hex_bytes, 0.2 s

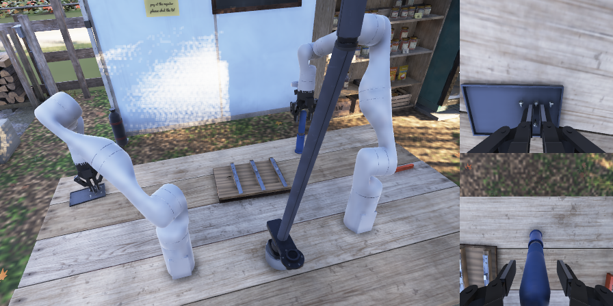R 324 637 1227, 0 100 0, 97 0 24, 63. L -651 807 966, 4 100 -8, 91 0 42, 9. Camera 1596, -3 56 83, 100 5 0

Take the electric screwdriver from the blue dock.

800800800800800800442800800800800800800E2E
